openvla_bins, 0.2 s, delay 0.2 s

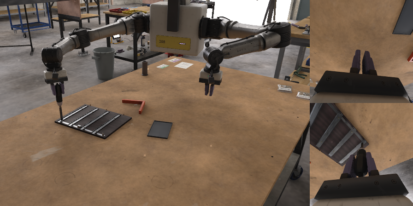R -459 -55 1346, 4 95 32, -87 20 -46, 27. L 253 -51 1320, -2 90 43, -94 -17 31, 10. Base. Camera 705, 2 -90 -43

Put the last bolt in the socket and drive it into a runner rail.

128 128 128 128 128 128 0 128 128 128 128 128 128 27 128 128 128
